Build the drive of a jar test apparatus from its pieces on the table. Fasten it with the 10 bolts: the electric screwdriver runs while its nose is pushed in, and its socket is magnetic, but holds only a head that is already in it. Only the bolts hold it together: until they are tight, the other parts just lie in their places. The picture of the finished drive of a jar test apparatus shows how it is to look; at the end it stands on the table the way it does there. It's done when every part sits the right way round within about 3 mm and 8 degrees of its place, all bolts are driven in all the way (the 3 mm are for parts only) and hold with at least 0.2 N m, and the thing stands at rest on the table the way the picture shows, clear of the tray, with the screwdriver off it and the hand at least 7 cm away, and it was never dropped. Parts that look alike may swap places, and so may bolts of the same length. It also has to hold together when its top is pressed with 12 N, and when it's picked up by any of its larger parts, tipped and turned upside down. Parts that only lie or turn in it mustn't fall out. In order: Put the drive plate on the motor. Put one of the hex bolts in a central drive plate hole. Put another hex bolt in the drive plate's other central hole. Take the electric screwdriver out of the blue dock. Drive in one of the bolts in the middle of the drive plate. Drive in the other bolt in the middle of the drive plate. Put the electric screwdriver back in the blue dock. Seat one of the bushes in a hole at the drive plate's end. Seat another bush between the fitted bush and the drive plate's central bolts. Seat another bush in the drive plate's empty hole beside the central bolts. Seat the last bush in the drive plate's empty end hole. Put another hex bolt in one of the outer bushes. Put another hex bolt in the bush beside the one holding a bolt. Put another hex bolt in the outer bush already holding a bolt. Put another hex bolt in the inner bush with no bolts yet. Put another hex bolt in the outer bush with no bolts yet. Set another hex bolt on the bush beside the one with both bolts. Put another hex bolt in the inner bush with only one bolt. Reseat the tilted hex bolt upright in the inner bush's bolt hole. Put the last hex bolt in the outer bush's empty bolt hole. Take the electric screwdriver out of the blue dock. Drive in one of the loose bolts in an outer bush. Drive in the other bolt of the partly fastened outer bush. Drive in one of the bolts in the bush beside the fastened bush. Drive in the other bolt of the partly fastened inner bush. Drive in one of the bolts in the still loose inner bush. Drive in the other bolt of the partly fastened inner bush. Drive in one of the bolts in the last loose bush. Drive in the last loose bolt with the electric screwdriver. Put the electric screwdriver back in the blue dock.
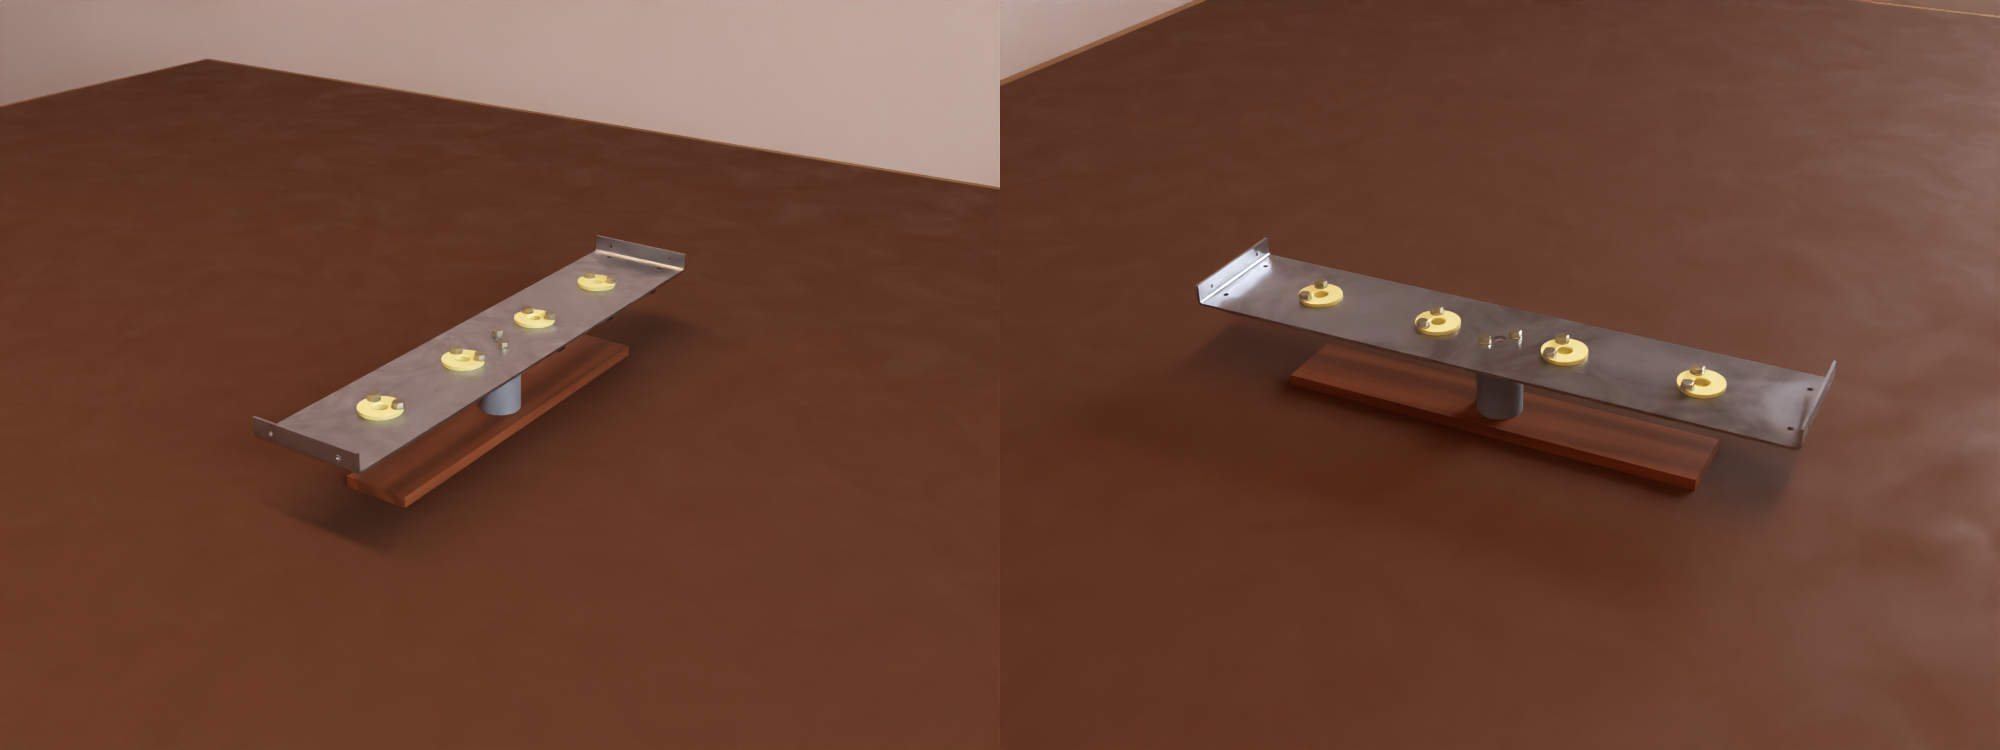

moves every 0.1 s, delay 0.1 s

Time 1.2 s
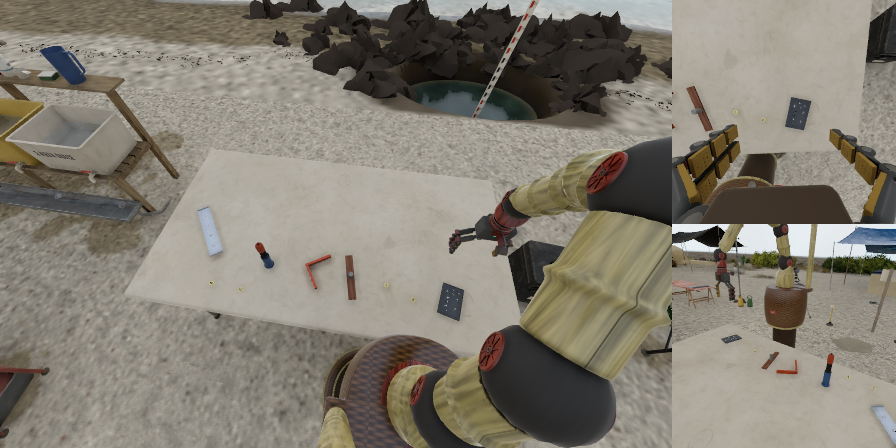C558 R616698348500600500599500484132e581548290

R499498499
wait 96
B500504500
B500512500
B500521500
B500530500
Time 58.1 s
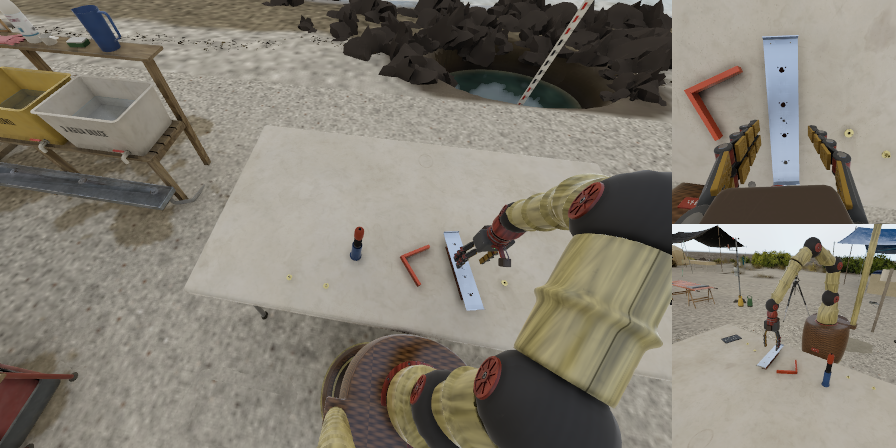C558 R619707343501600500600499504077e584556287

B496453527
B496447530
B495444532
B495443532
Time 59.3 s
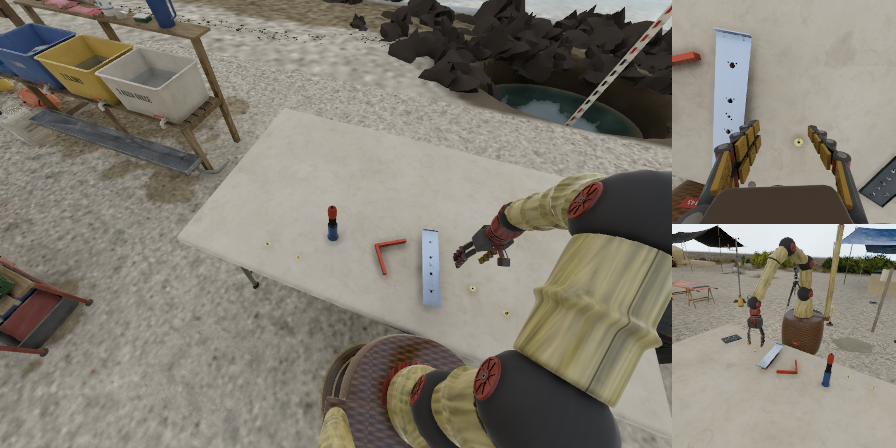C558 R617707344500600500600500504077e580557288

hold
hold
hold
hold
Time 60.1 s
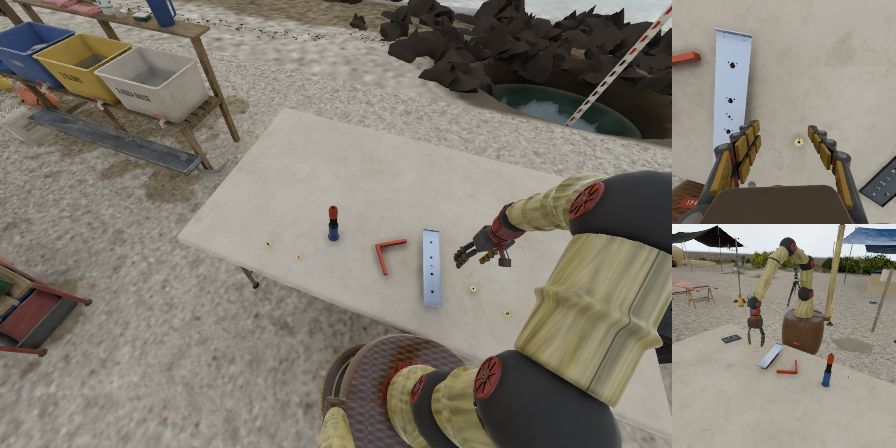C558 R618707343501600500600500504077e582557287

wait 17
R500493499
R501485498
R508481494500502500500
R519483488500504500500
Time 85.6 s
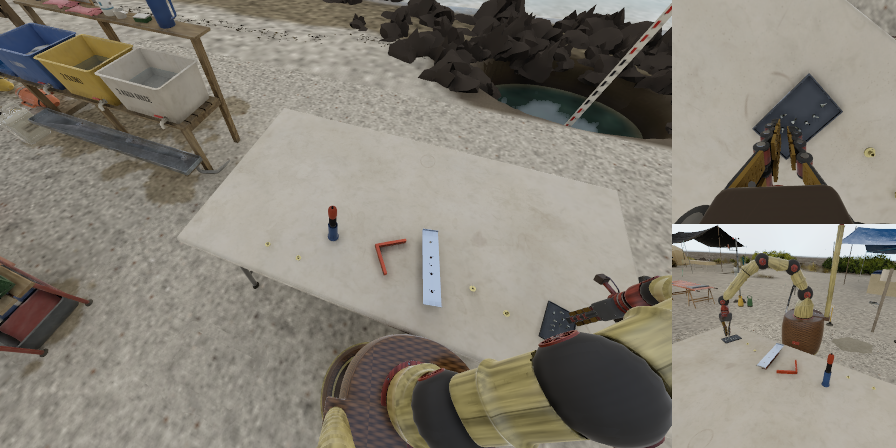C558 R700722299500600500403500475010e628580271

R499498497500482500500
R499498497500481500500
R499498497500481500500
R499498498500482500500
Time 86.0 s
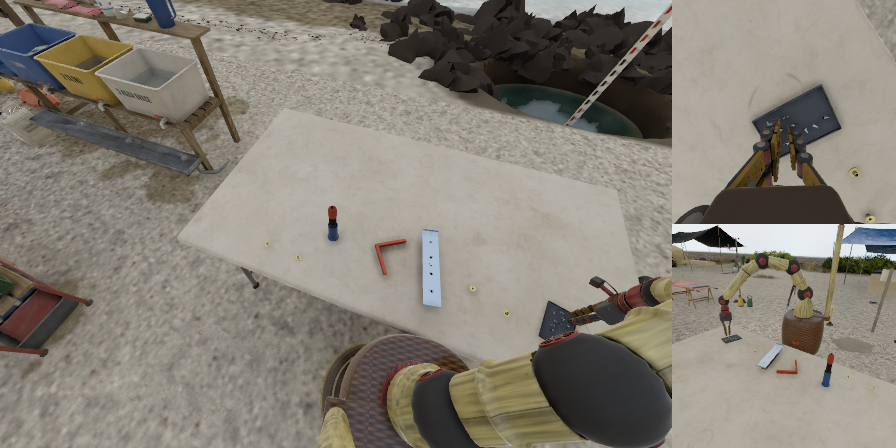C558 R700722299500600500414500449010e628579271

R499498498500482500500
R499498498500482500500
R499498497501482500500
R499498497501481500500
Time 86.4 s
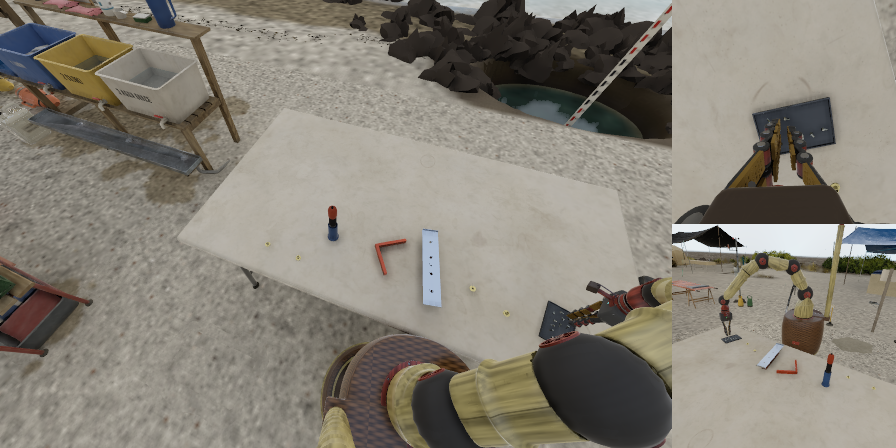C558 R700722298500600500431500428010e628579271

R499498497500481500500
R499498498500482500500
R498498498500482500500e500506500
R498498498500482500500
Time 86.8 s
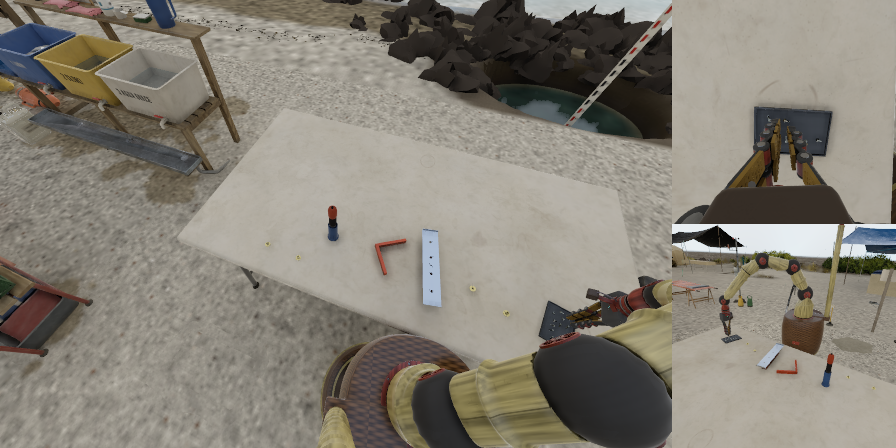C558 R700722297500600500453500412010e628579270

R498499497500482500500
R500497498500481500500
R499499497500481500500
R499499498500482500500
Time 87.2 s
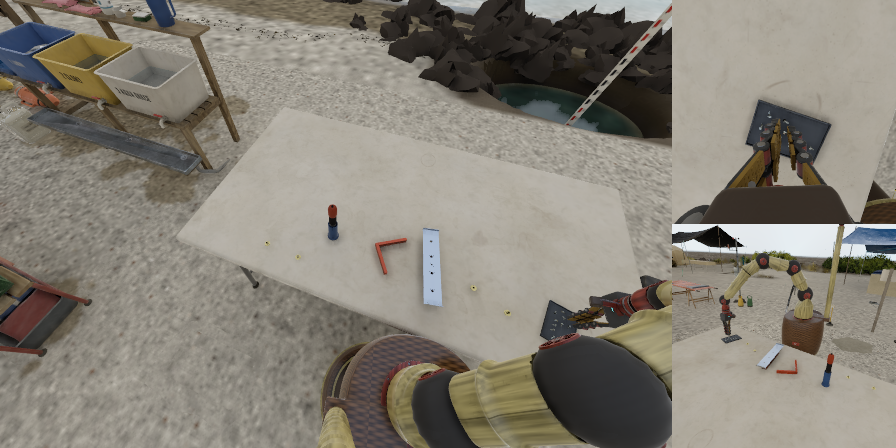C558 R700720296500600500479500402010e628578269

R499498498500482500500
R499498498500482500500
R499499497500481500500
R499500497500481500500
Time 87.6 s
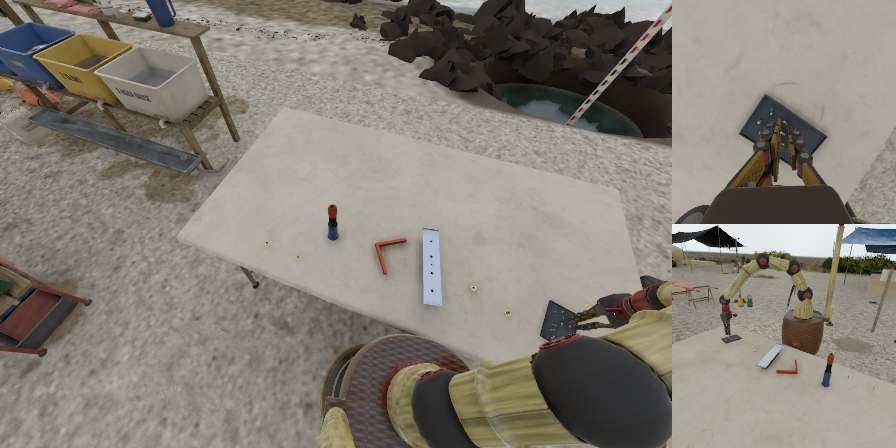C558 R699720296500600500506500400010e628578269

R499501497500482500500
R499502498500482500500
R498505498500484500500
R498508498500487500500
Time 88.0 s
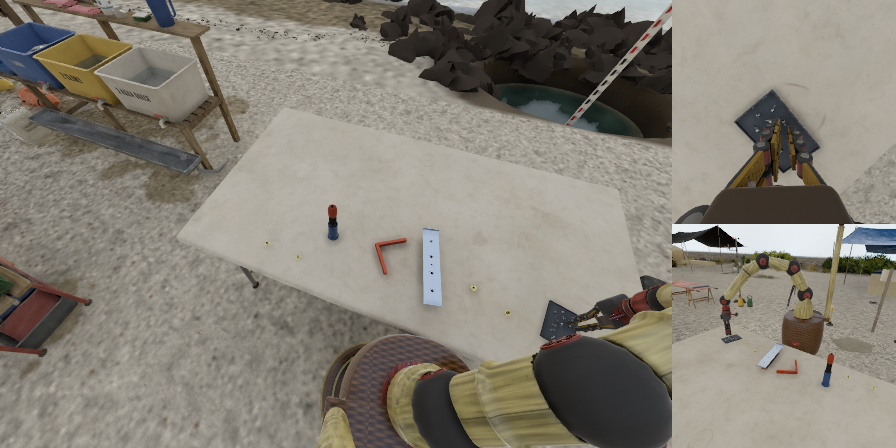C558 R699722295500600500534500406010e628578269

R499511498500492500500
R499511498
R499507499
R499501499
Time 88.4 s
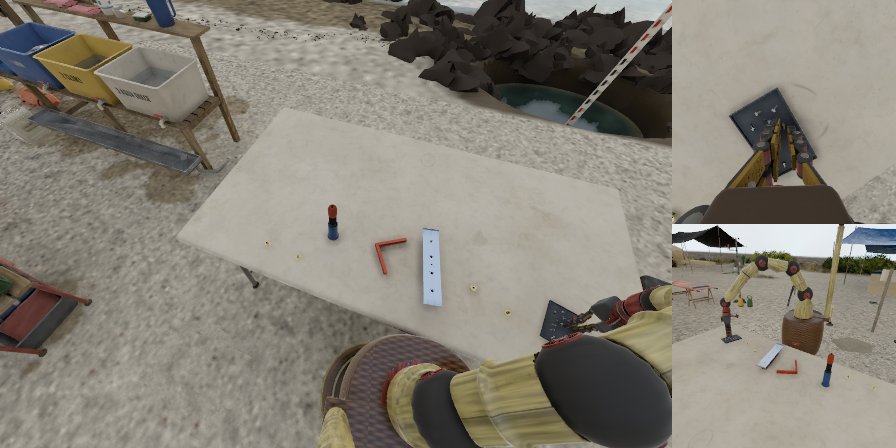C558 R699726294499600500545500411010e630581269

hold
hold
hold
hold
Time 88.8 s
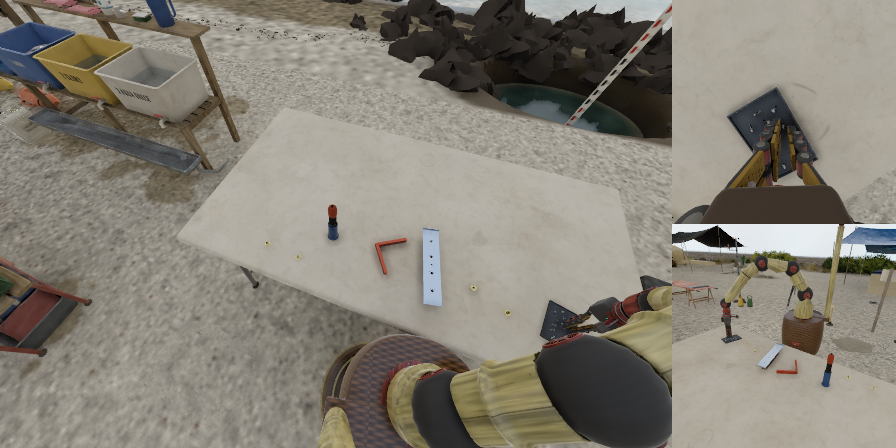C558 R699727294499600500545500411010e630582269

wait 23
R499498499500499500500
R499499500501496500500
R500501500501494500500
R500504500500495500500
R500505500
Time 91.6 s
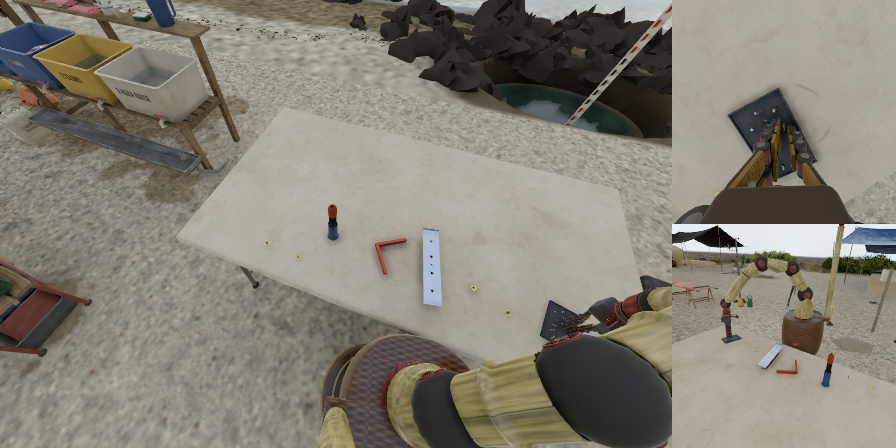C558 R699728294499600500550501413010e631582269

R499504500500499500500
hold
hold
R498500499500500500496
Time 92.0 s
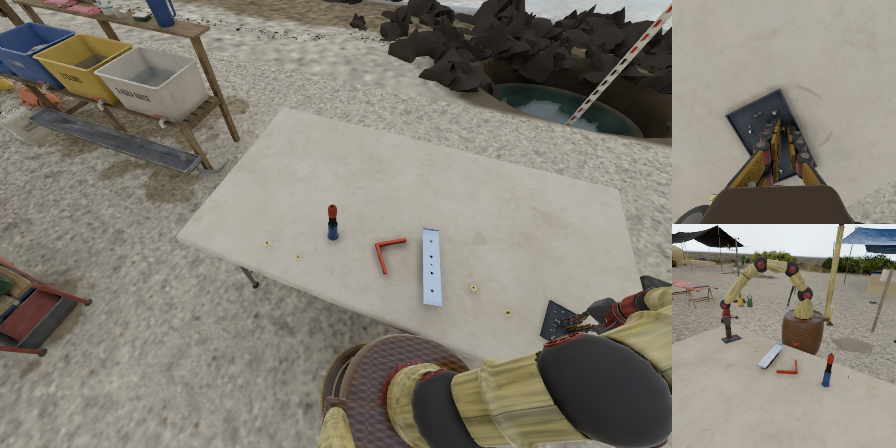C558 R699730295499600500552500414010e631584270

hold
hold
R498500499500500500504
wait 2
R499499499500500500507
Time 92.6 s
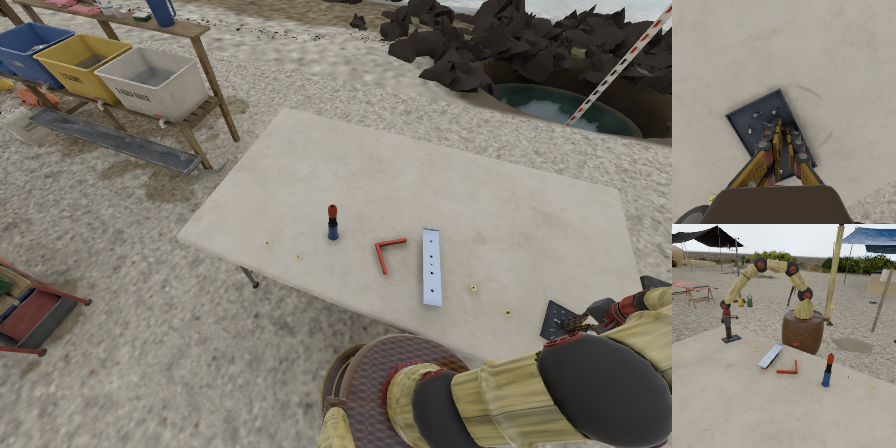C558 R699730295499600500552500414007e631584270

hold
hold
hold
hold
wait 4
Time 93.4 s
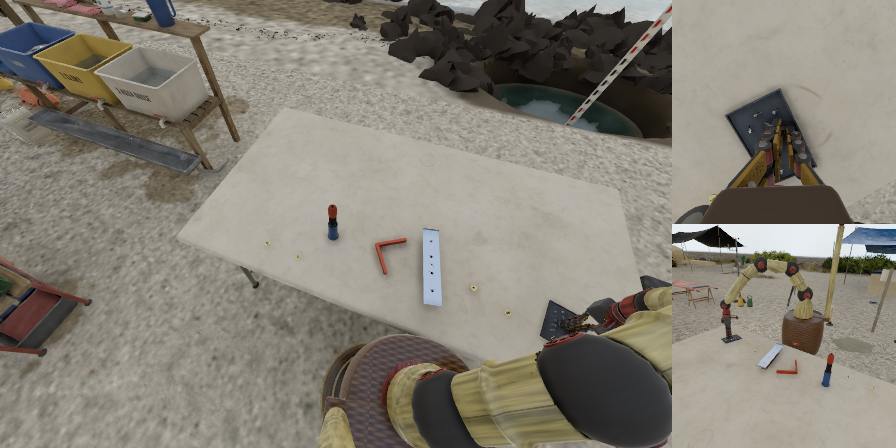C558 R699730294499600500552500414006e631584270

hold
hold
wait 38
R499498500500499500500
R499493501500497500500
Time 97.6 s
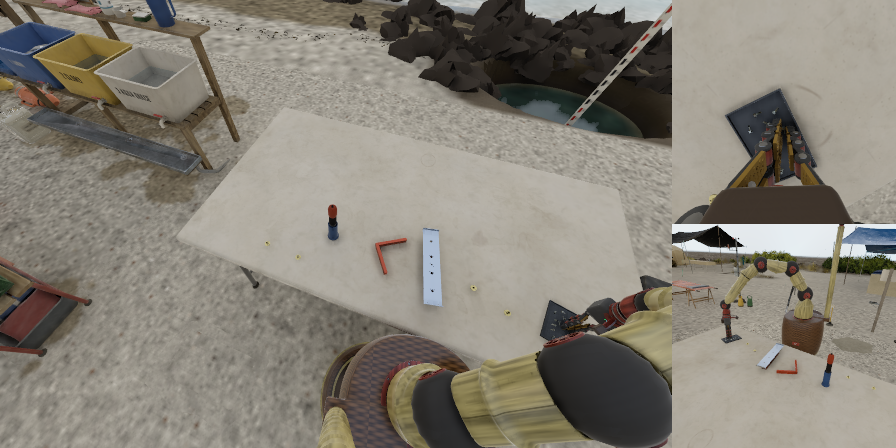C558 R699730294499600500552500415006e631584270

R498488503500495500500
R497488506500490500500
R496492509500485500500
R497496511500482500500
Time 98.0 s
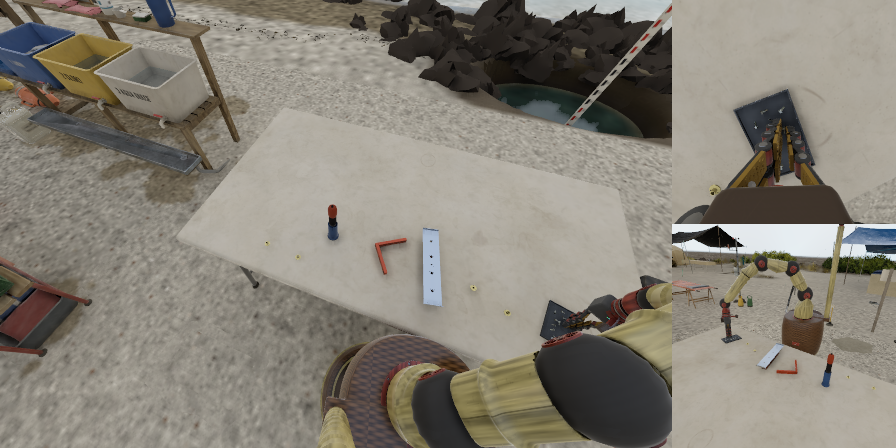C558 R699727296499600500561500421006e630582270

R497497512501482500500
R496497511501482500500
R496497510501482500500
R496497510500482500500
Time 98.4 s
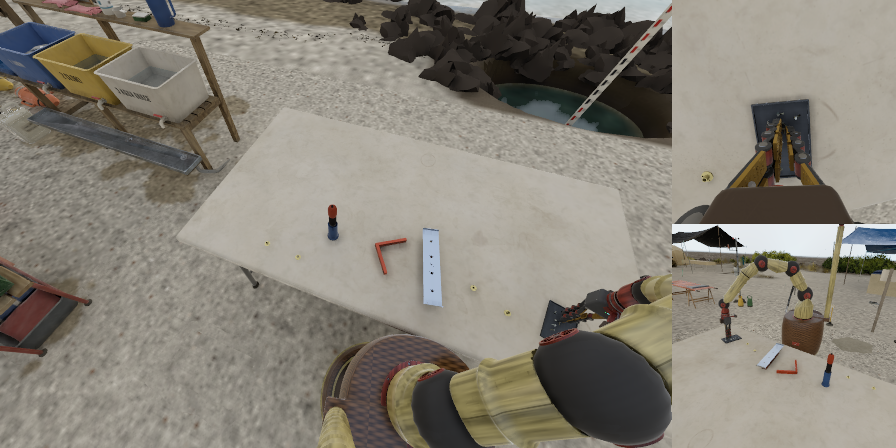C558 R697726301499600500580501440006e629582272

R497498510500482500500
R497498510500483499500
R497498510501483500500
R497497511501482500500
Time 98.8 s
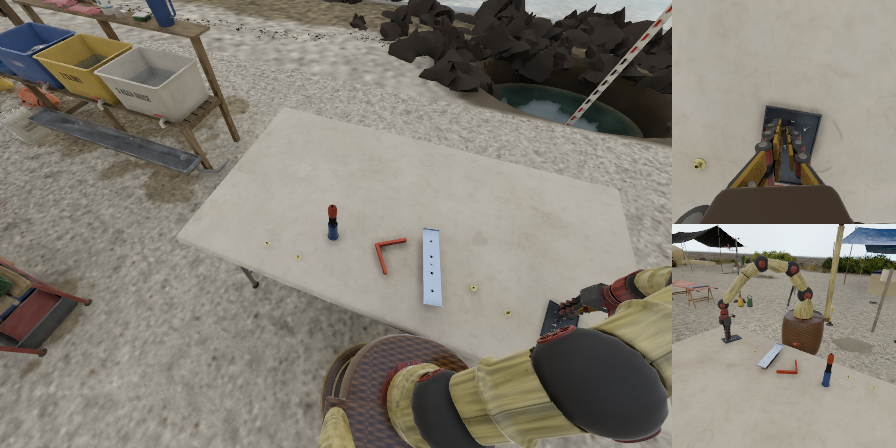C558 R696726305500600500593500463006e628582275

R497498511500482500500
R497499511500482500500
R497499510500483500500
R497498510500483499500
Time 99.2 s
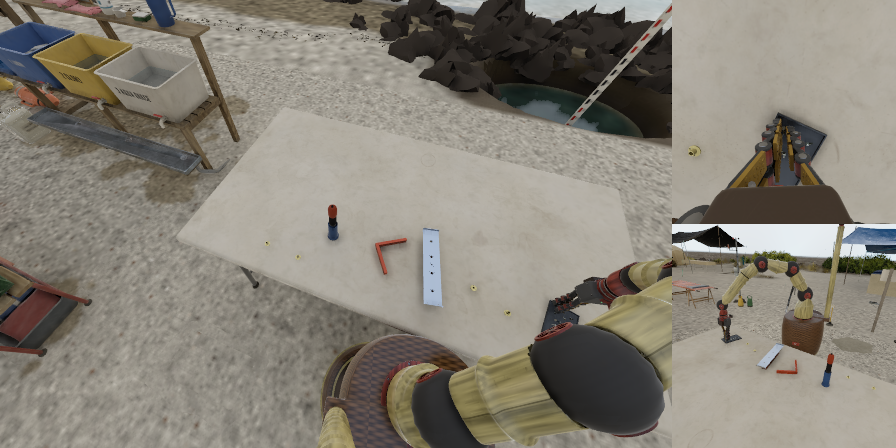C558 R695726310499600500599501489006e628583277

R496499510501483499500
R496500508501486500500
R497502505500490500500
R499503503500494500500
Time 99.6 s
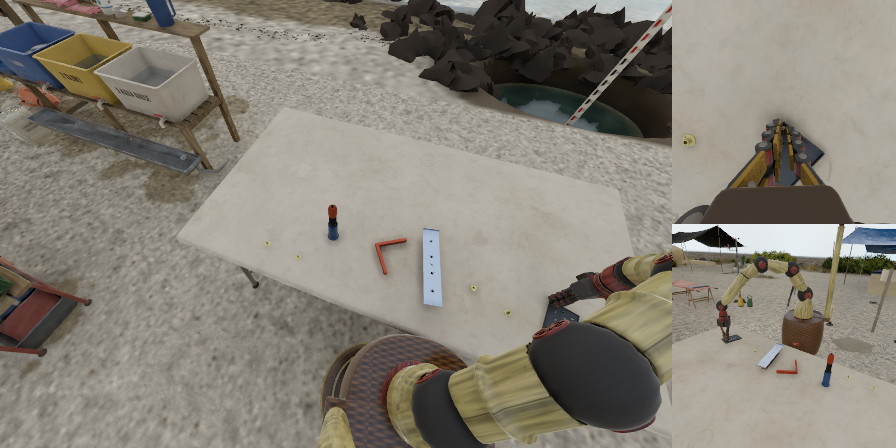C558 R694726314500600500599500511006e628583280

R499505501
hold
hold
hold
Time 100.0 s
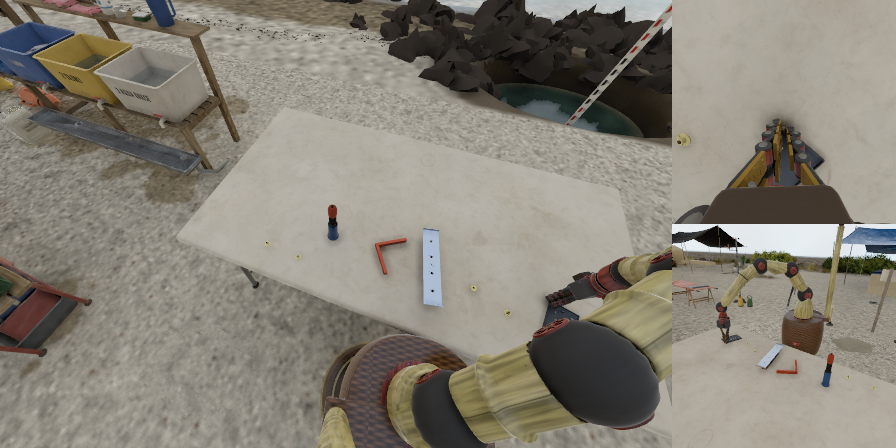C558 R694729315500600500599500515006e628585280

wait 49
R499498499500500500515
R499498499500500500504
hold
hold
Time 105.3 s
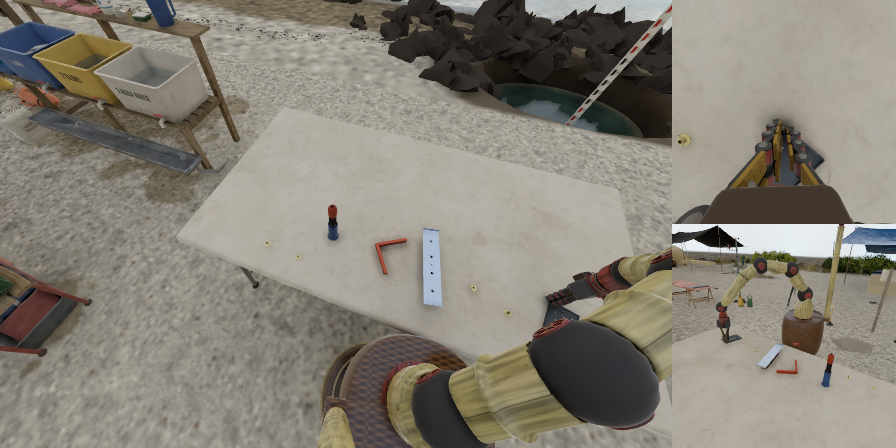C558 R694728315500600500599500515007e628585280

hold
hold
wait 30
R499497499499500500503
R499494499497500499500
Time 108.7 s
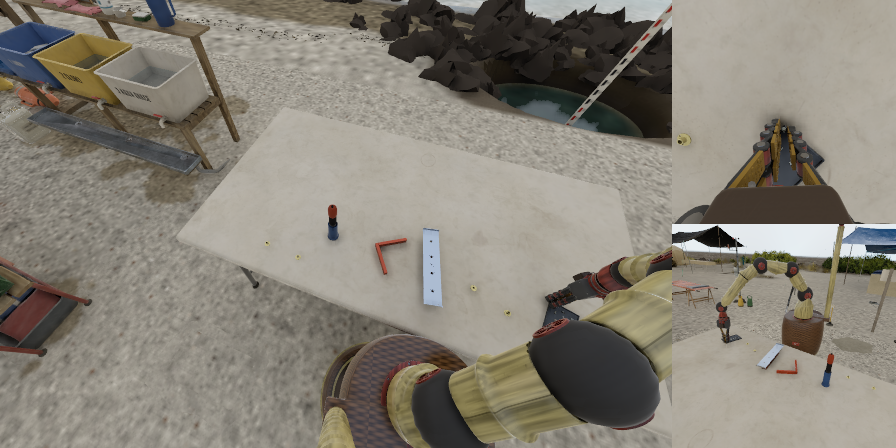C558 R694728315500600500599500515010e628585280

R498492500494500499500
R498493502489500499500
R499496502485501498500
R500498502483501497500
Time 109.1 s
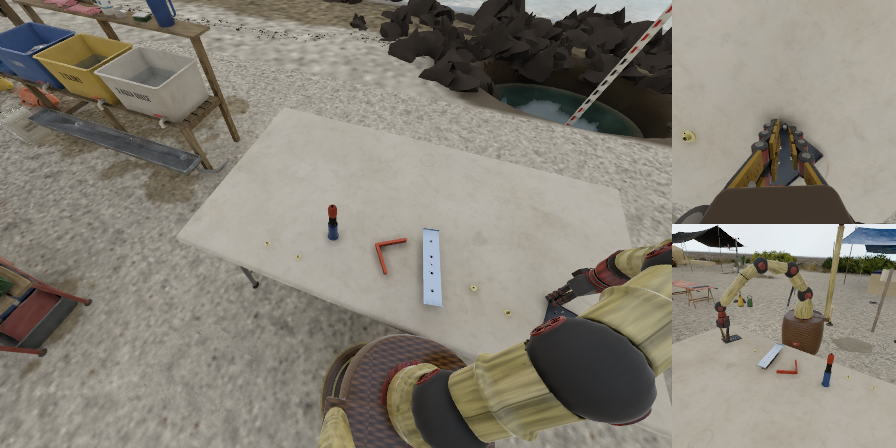C558 R694727315501600491599501515013e627585284

R499498501483501497500
R499497501482501497500
R499497501482501497500
R500498501483501497500
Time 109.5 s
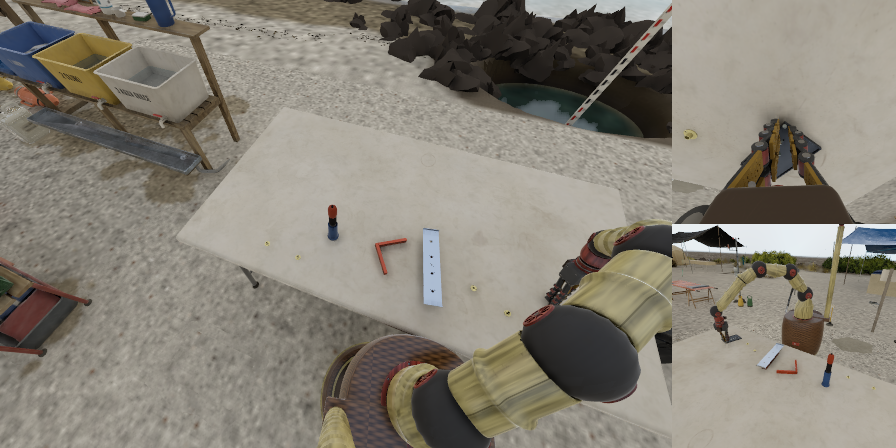C558 R694726315504594467599500513014e626591293

R500499501485501498500
R500500500489500498500
R499502499493500498500
R498503499496500499500
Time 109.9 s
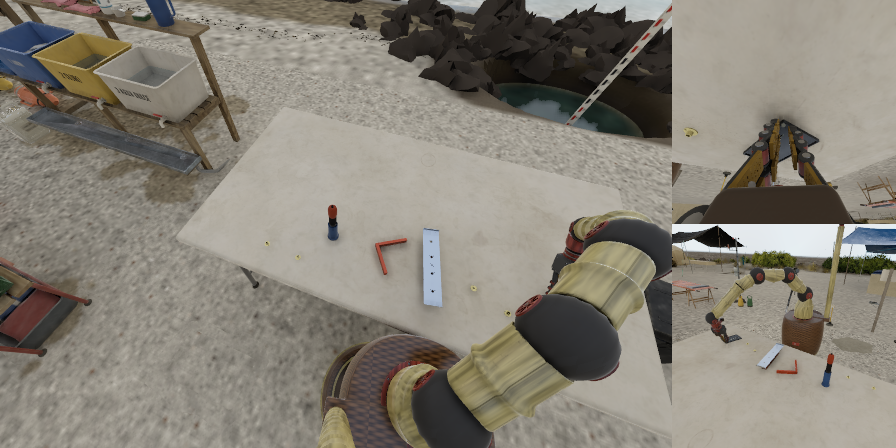C558 R694727315506585448599500512014e626600301

R498503499
hold
hold
hold
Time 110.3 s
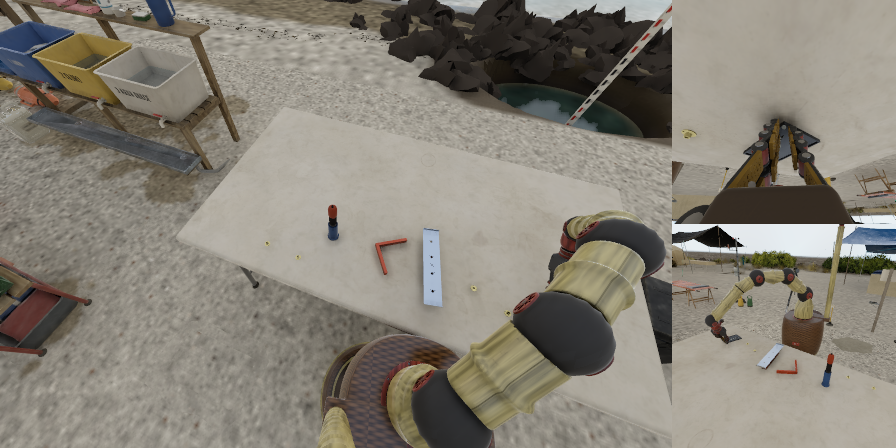C558 R694728316507583444599500512014e627603303

hold
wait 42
R500500499501499500500
R500499499501498500500
hold
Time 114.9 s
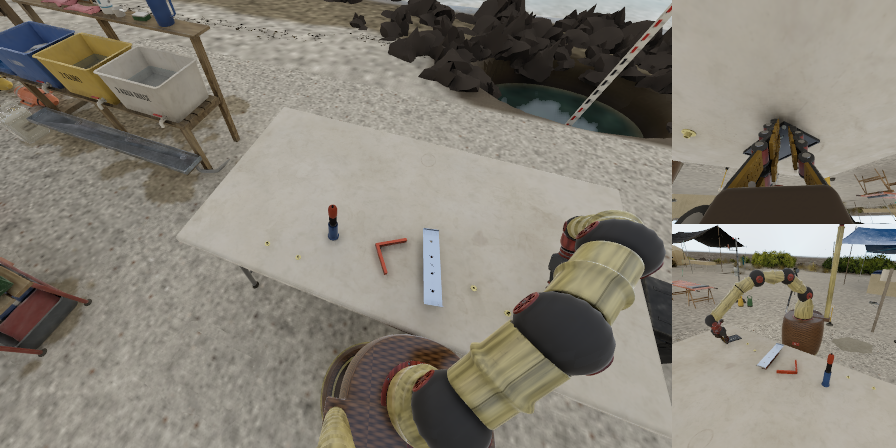C558 R695728316507583444599500513014e627603303

hold
R499499499500500499500
hold
hold
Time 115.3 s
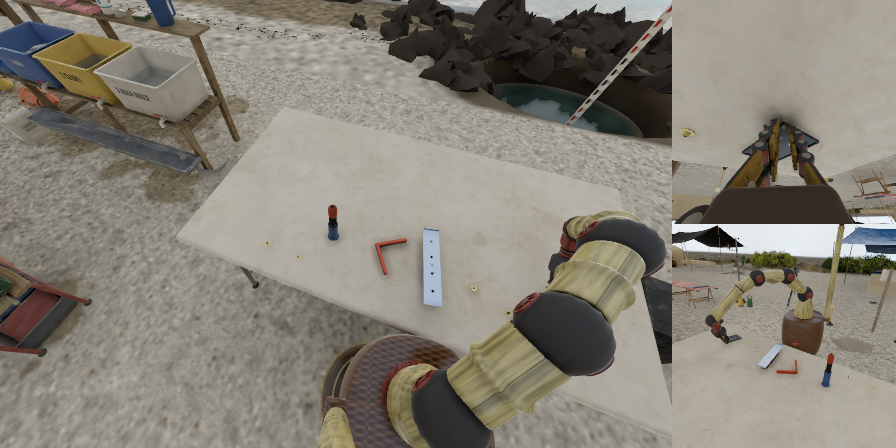C558 R694728316508583445599500514014e627603303

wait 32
R500499499
hold
hold
hold
hold
hold
hold
hold
hold
hold
hold
hold
hold
hold
hold
R500499499500500499486
hold
hold
hold
hold
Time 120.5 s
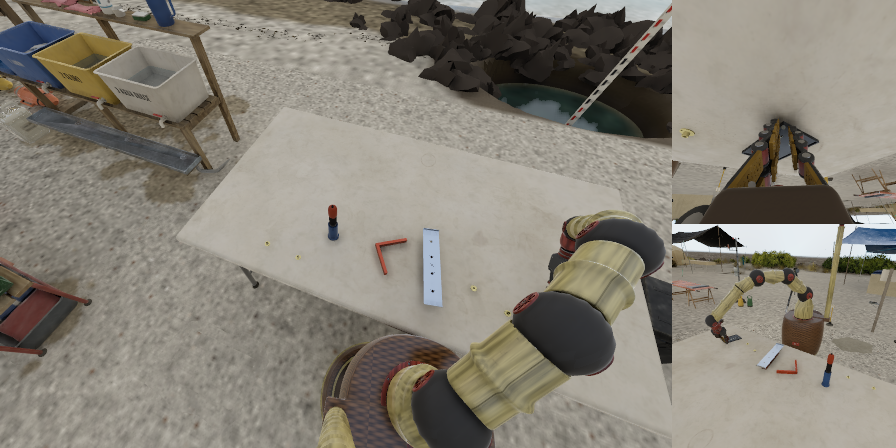C558 R695728316508583444599500514013e627603303

hold
hold
hold
hold
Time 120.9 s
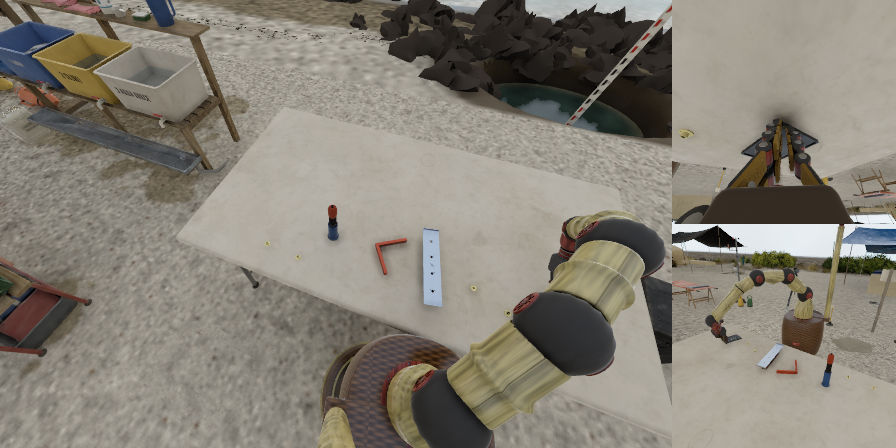C558 R695728316508583444599500514006e626603303

hold
hold
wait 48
R498495499501500500500
R496487499
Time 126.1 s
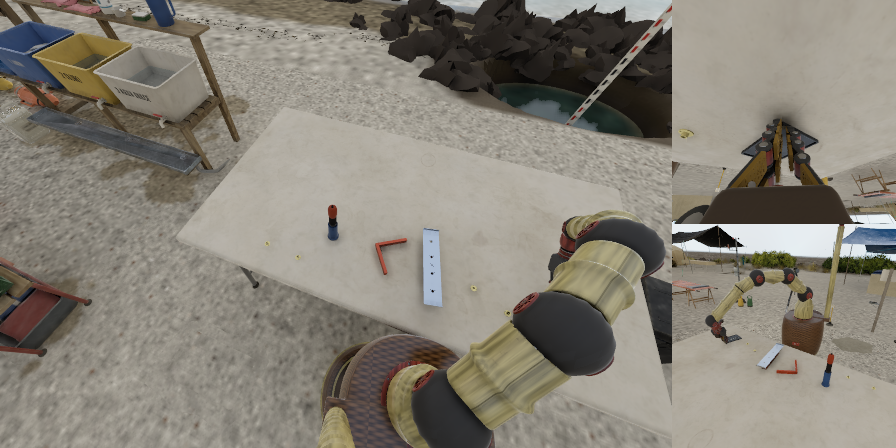C558 R695728316508583444599500514006e626603303

R491480501502500500500
R479479504503500501500
R468481508505500501500
R459486510506500501500
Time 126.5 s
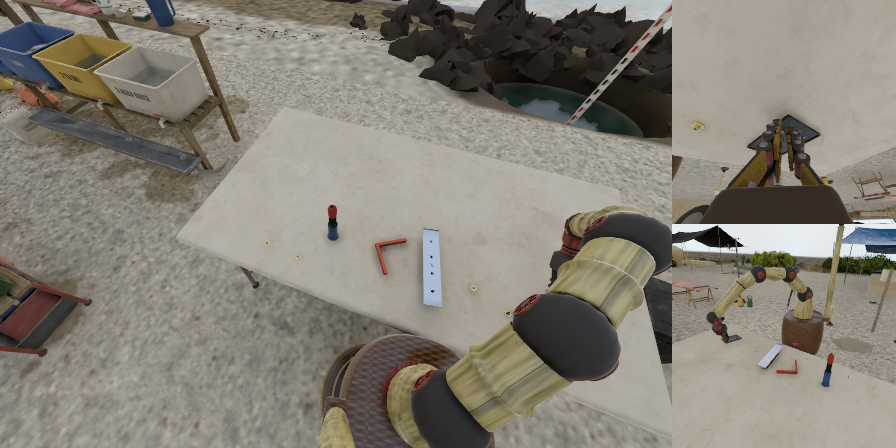C558 R690722316508584447599499514006e623595302

R453490511507500501500
R448492513508501502500
R446491514509501502500
R446491513509500502500
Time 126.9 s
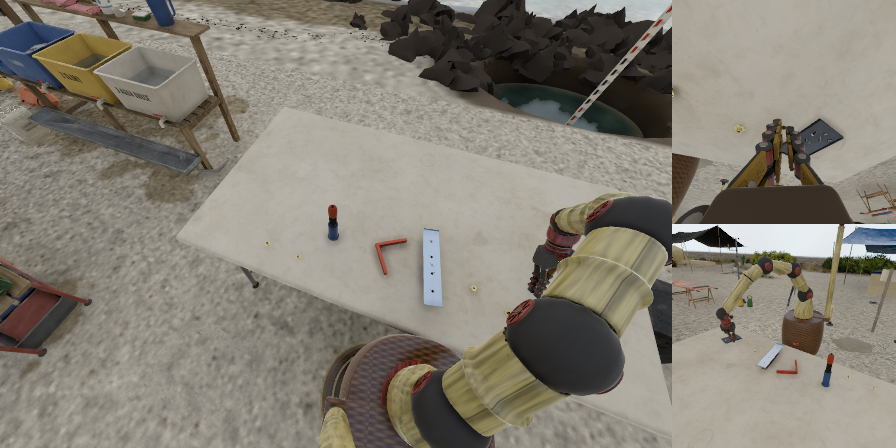C558 R672718321508589456599499514006e612582300

R445492512509500502500
R446492513509501502500
R446492514509501502500
R446492514509500502500
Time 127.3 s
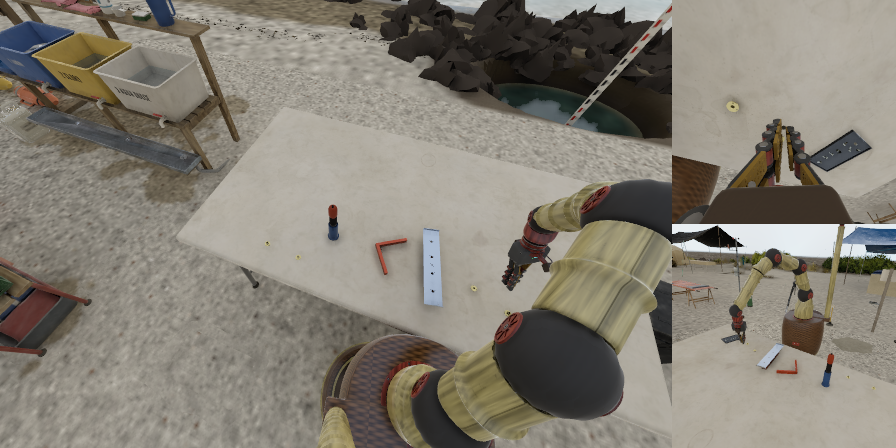C558 R649715327507594468599498514006e600570297

R445492514509500502500
R445493514509500502500
R446493514509501502500
R448494513509501502500
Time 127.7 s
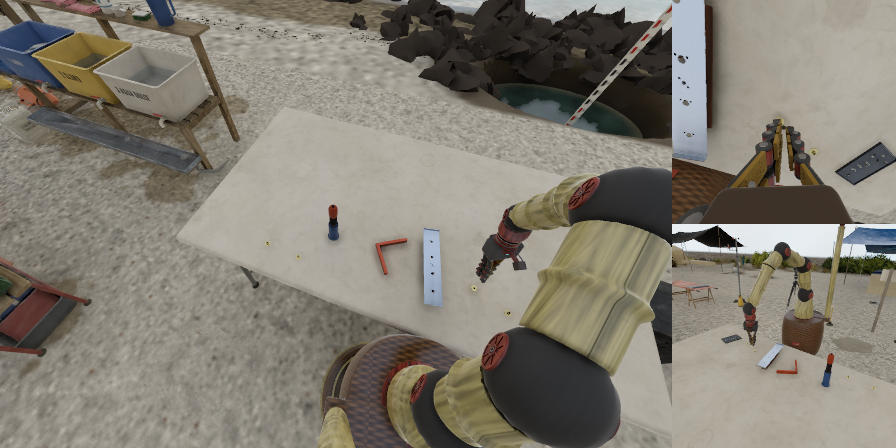C558 R627712333506598480599497514006e587561294

R451495513509500502500
R454496511508500502500
R459498510507500502500
R464500509506500502500
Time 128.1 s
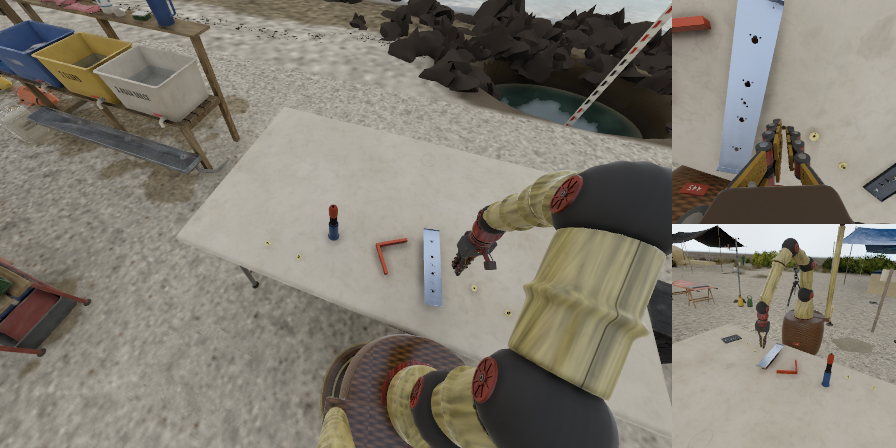C558 R606711338504600492599497514006e576555290

R470503506505500502500e488502498
R479506505504500502500
R486510503
R494509503502500501500
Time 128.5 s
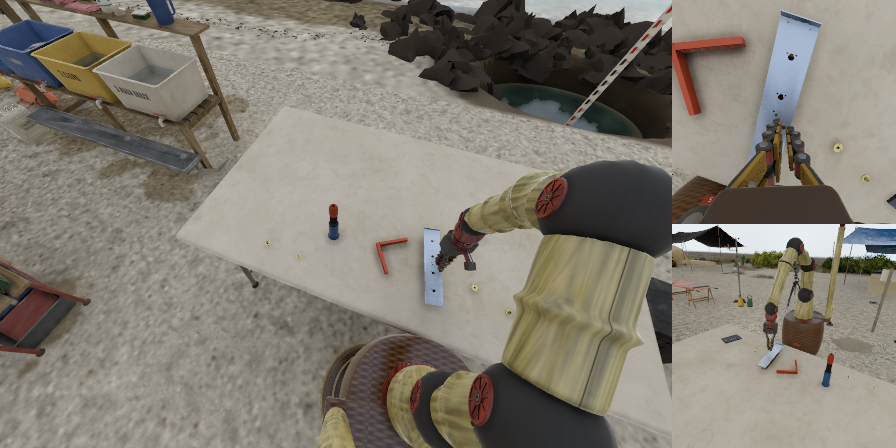C558 R593711341503600499599498514006e571554288

R498508500
R500504499
hold
hold
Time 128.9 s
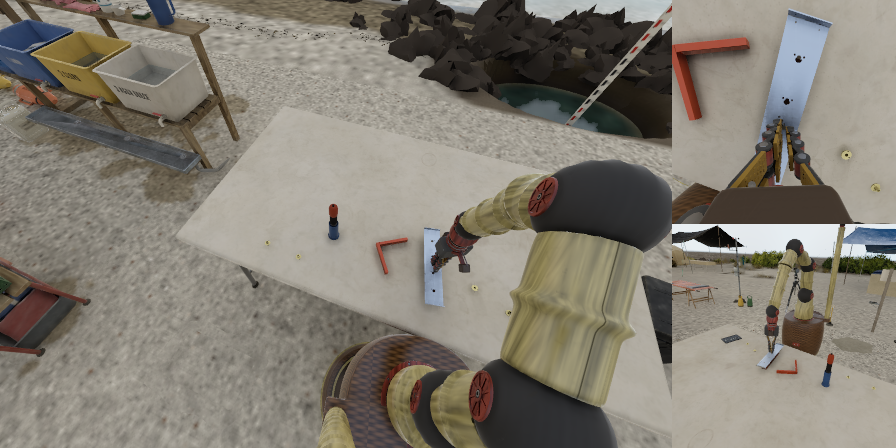C558 R592715342502600500599498513006e571556290

hold
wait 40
R500499500499500499500
R500500501498500499500
R500502501498500499500
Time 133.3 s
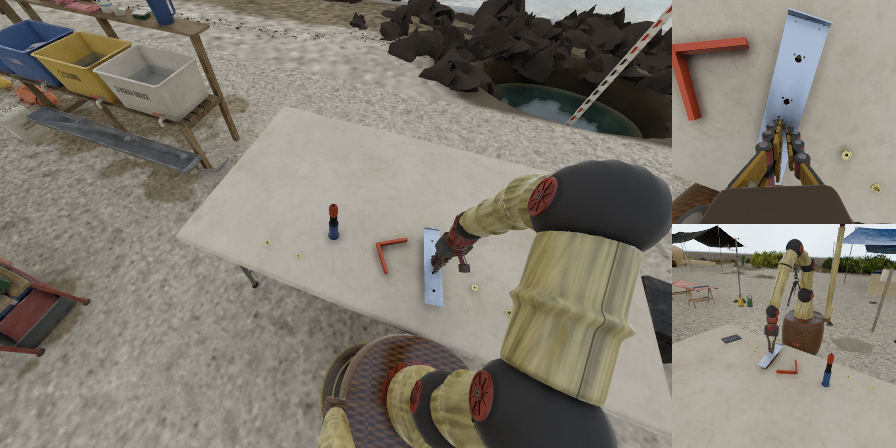C558 R592715342502600500599498513006e571556291

R499502500
R499501499
R500499499
R500499500
